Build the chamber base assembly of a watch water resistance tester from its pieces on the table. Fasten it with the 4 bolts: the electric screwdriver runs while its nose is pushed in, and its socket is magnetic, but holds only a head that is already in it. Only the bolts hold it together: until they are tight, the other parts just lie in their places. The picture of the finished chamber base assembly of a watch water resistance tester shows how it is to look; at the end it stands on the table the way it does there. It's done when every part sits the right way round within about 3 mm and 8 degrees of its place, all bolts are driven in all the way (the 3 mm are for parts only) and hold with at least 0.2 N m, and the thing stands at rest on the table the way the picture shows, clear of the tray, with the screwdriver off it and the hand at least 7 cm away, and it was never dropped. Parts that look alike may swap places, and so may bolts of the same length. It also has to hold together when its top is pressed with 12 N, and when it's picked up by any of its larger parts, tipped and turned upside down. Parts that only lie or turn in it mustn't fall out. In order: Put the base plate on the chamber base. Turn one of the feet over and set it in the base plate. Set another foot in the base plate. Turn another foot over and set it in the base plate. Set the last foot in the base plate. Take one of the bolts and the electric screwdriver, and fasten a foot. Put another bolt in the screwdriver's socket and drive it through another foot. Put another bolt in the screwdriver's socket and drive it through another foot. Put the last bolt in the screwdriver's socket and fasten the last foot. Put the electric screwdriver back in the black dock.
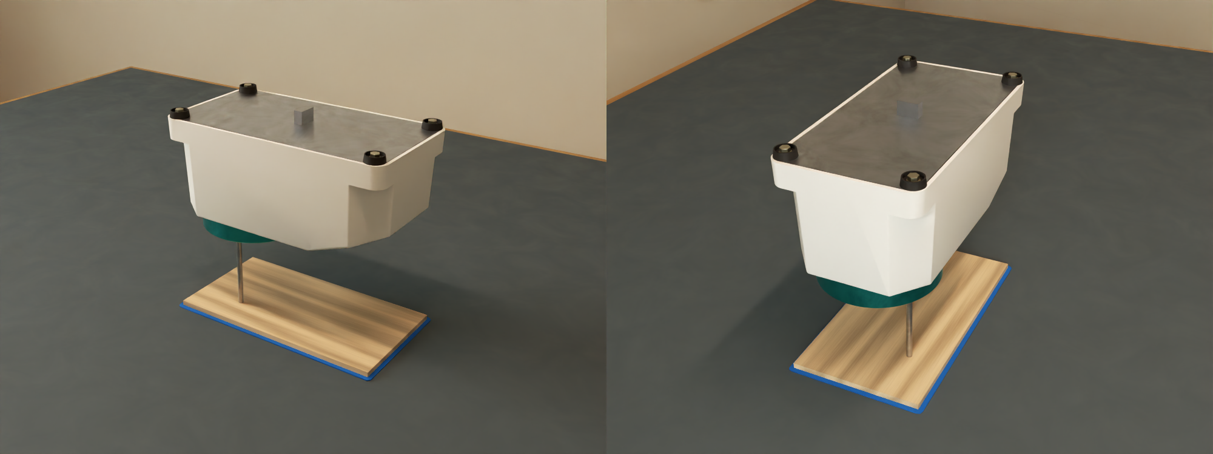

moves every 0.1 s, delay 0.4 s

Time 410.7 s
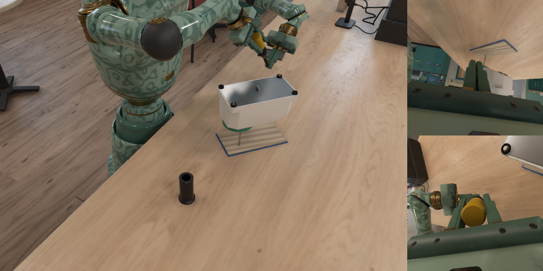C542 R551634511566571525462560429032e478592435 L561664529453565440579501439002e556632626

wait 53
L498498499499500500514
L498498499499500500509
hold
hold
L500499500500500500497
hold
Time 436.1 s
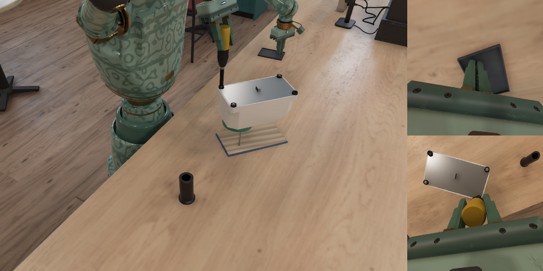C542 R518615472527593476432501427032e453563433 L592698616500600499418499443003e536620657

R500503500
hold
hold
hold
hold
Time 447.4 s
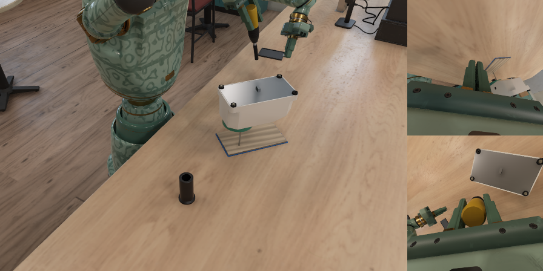C542 R541606489548587497436534431032e465566438 L584668552473578444547460422003e550629638

R524503515506500495500 L488478468498490514500
R517504512504500496500 L490481478498494508500
R510505509502500497500 L493486488
R504503505 L496491495
R501501502501500500500
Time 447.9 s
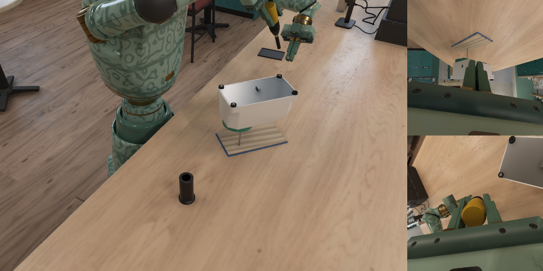C542 R557607500559580510441551437032e475573442 L578656527467561429584484447003e556631626

hold
hold
hold
hold
hold
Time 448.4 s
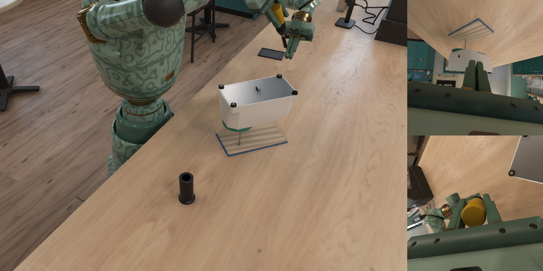C542 R561609503561578512442554439032e479576444 L576651522467559426586487451003e557630623

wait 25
R499499500
R502503501
R505508502
R506511504
R505512505
R503510506
R503508505
R502506504
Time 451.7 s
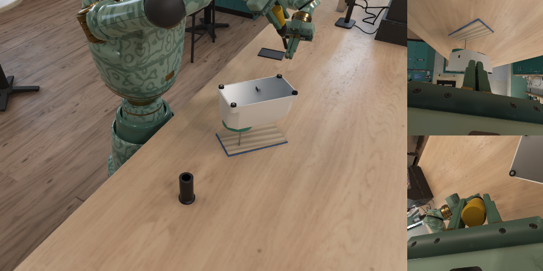C542 R563611503561578512442554439032e480577445 L576651522467559427586487451003e557630623

R501506503
R501505503
R501506503 L499498500
R501506503
R501506503
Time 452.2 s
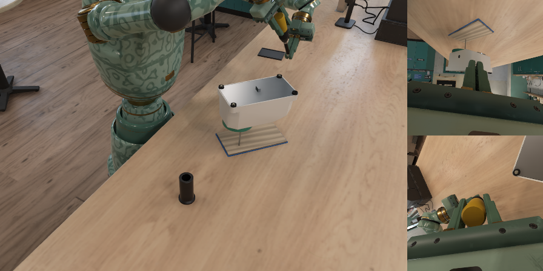C542 R565617506561578512442554439032e483580446 L576651522467559427586487451003e557630623

R501506504
hold
R501504503
R500504502500500499500
R499501500
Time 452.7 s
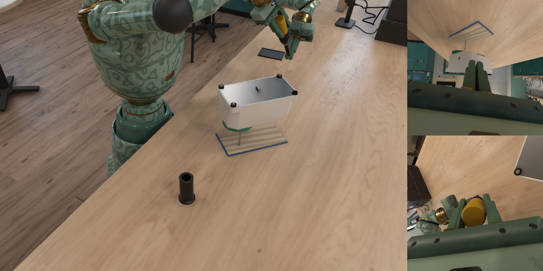C542 R566619507561578512442554439032e484581447 L577652523467560427586488450002e557630623

R498498498
hold
hold
hold
hold
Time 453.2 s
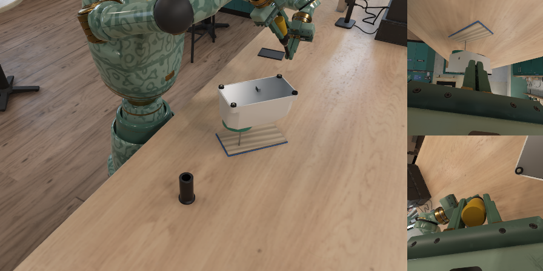C542 R566620507561578513443555439032e484581447 L576652523467560427586488450003e557630623

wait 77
L498497499499500501526
hold
L499499500500500500500
hold
R498495499 L501500502
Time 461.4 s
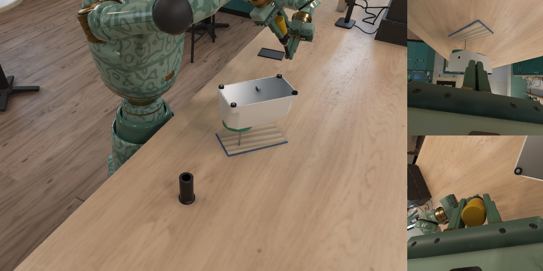C542 R566619507561578513443555439032e484581446 L576652522467560427586487451003e557630623

R495489495 L504501507
R494485488498501502500 L505501510
R499484478495503506500 L504501510
R506484467491504509500 L502501507
R510485458488505511500 L501501504
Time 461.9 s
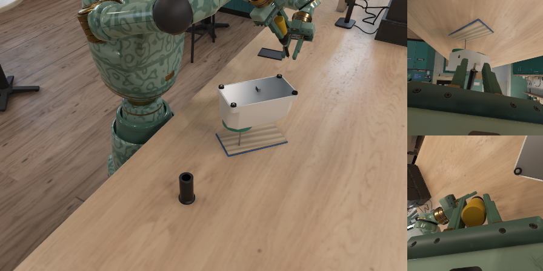C542 R565619506561578513443554439032e484581446 L577651523466559427586488451029e557630623

R511485454487505513500 L500500502
R511485452487505514500 L500499501
R511485453488506513500
R510486456489505511500
R507489463490504510500
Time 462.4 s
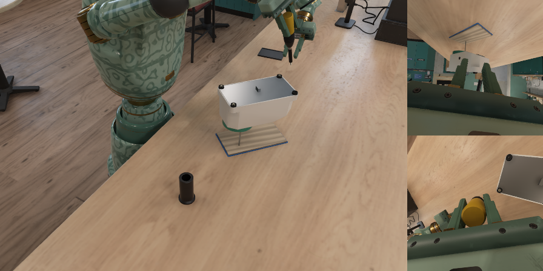C542 R567612492550586499433539436032e482573450 L578652526466559427586488451029e557629625

R503496472492503507500
R501504482495502504500
R499509491497501502500
R499510498
R499507501
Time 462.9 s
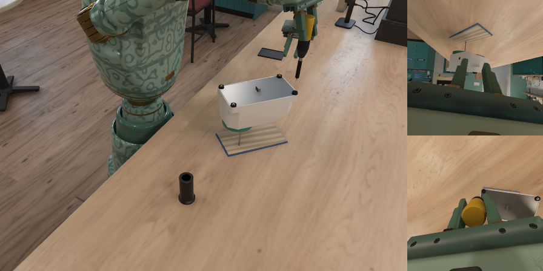C542 R573605467526594476422506438032e489568466 L579652527466559427586488451029e557629625

R499504501
hold
hold
hold
hold
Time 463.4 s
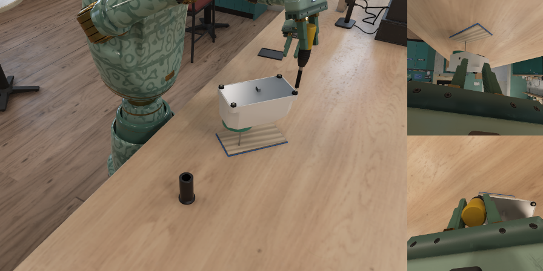C542 R573610464523593472421501439032e491571467 L579652527466559427586488451029e557629625

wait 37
R498499500
R498500501
R498500501
R498500501
hold
R499499501
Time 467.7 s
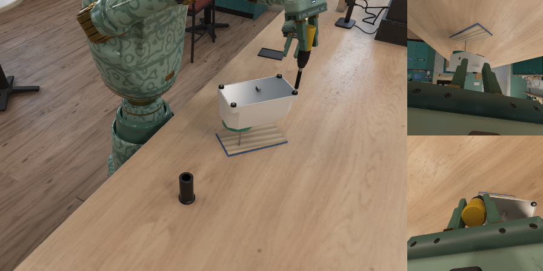C542 R573611464523593472421501439032e491571466 L579652527466559427586488451029e557629625

R499500501
hold
R498501500
hold
R499500500
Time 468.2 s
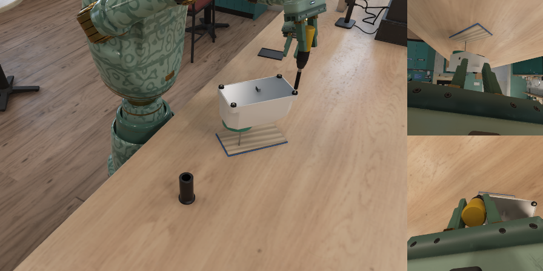C542 R573611464523593472421501439032e491571466 L579652527466559427586488451029e557629625

R499501500
hold
R499499500
hold
hold
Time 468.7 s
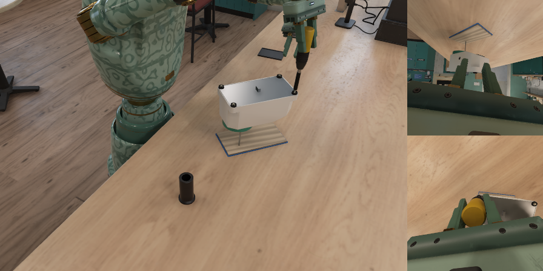C542 R573612464523593472421502439032e490571465 L578652527466559427586488451029e557629625

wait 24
R499498500
R499497500
hold
hold
hold
hold
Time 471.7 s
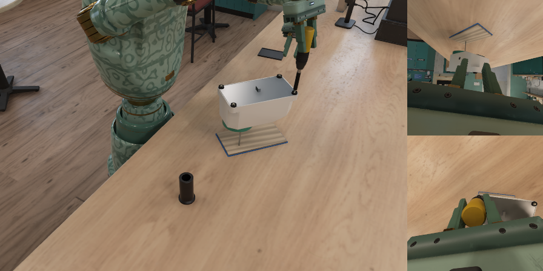C542 R573612464523593472421502439032e490571465 L579652527466559427586488451029e557629625

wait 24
R500499500
hold
R500499501
R500499501
hold
R499499500
R499500500
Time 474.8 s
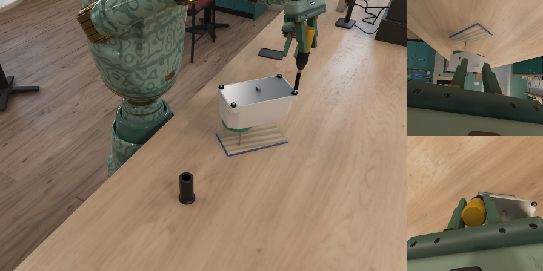C542 R573612464523593472421501439032e490571465 L579652527466559427586488451029e557629625

R499501501
hold
hold
hold
hold
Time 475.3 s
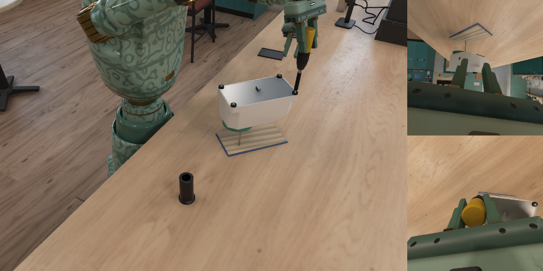C542 R573612464523593472421501439032e491571465 L579652527466559427586488451029e557629625

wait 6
R499500501
R499502501
R499503501
R498503501
R499504500
R499505500
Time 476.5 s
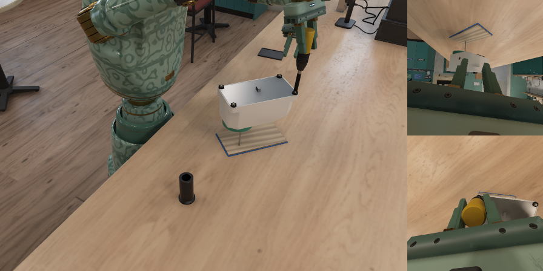C542 R573613464523593472421501439032e491571465 L579652527466559427586488451029e557629625

hold
hold
hold
R500504501
hold
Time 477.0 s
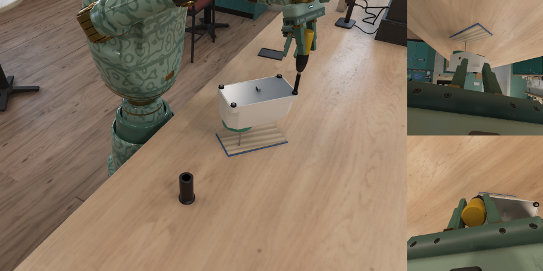C542 R573614464524593472421501439032e490572464 L578652527466559427586488451029e557629625

hold
hold
hold
hold
R500504500
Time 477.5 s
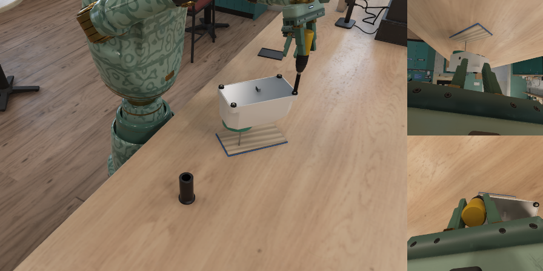C542 R573614464523593472421501439032e490572464 L578652527466559427586488451029e557629625

hold
hold
hold
hold
R500504500
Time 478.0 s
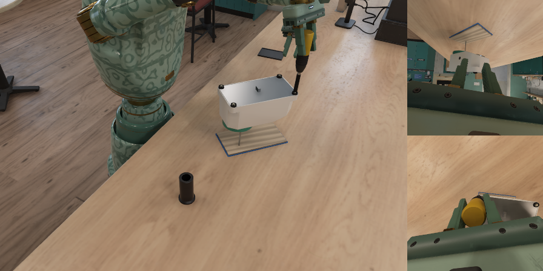C542 R573614464523593472421501439032e491572464 L578652527466559427586488451029e557629625

hold
hold
hold
hold
hold
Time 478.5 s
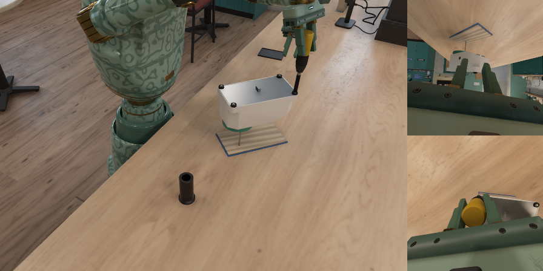C542 R573615464523593472421501439032e491572464 L578652527466559427586488451029e557629625

hold
R499503500
hold
R500504500
R500504500
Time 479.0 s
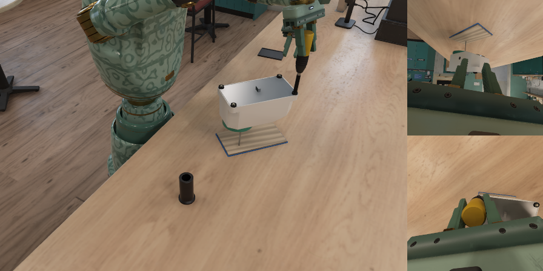C542 R573615464523593472421501439032e491572464 L578652527466559427586488451029e557629625

hold
hold
R499504500
hold
hold
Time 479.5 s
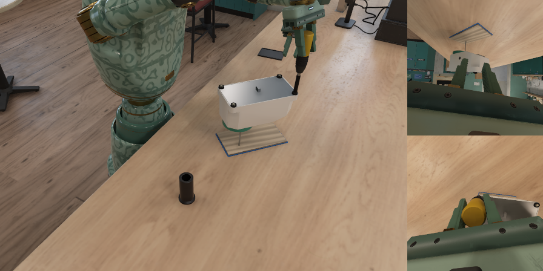C542 R573615464523593472421502439032e490572464 L578652527466559427586488451029e557629625

R500503500
R500504500
R500504500
R500504500
hold
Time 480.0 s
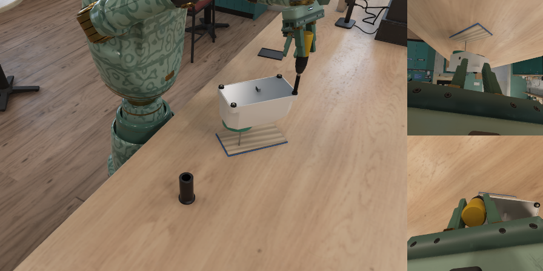C542 R573615464524593472421502439032e490572463 L578652527466559427586488451029e557629625

R501504500
hold
hold
hold
hold
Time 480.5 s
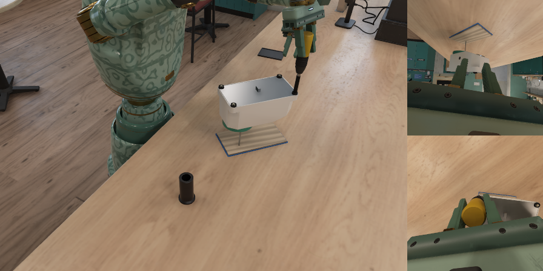C542 R573615464523593472421502439032e490572464 L578652527466559427586488451029e557629625

hold
hold
hold
hold
hold
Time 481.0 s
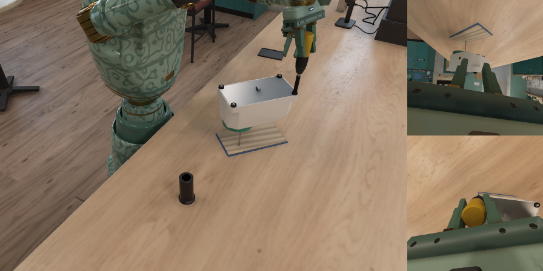C542 R573616464523593472421501439032e491572464 L578652527466559427586488451029e557629625

hold
hold
hold
hold
hold
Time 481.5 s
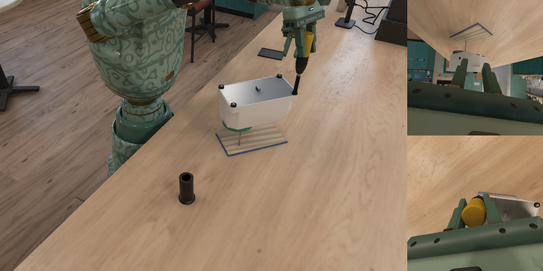C542 R573616464523593472421501439032e491572464 L578652527466559427586488451029e557629625

hold
hold
hold
hold
hold
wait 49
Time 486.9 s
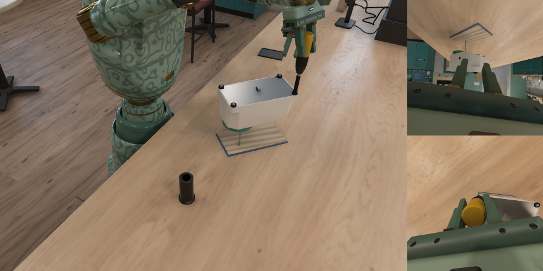C542 R573616464523593472421501439032e491572464 L578652527466559427586488451029e557629625

hold
R500502500
R500494500
R500486500
R499481499
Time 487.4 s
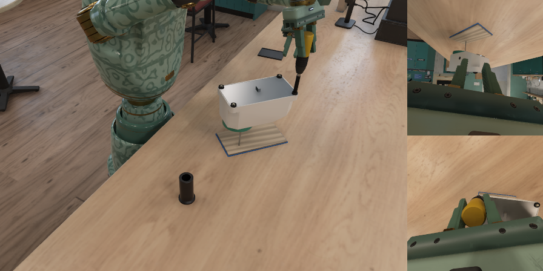C542 R573616464523593472421501439032e491572464 L578652527466559427586488451029e557629625

R494480496
R485487487
R476494477
R469500471
R464504468
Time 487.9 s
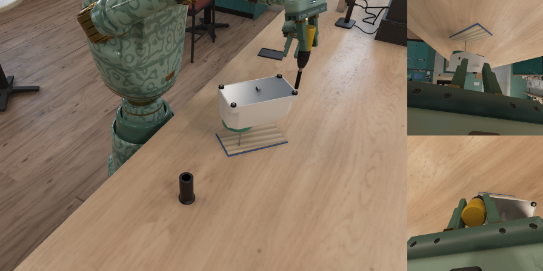C542 R573610463523593472421501439032e491571466 L579652527466559427586488451029e557629625

R460506465
R459507463
R459509465
R458511468
R457511470
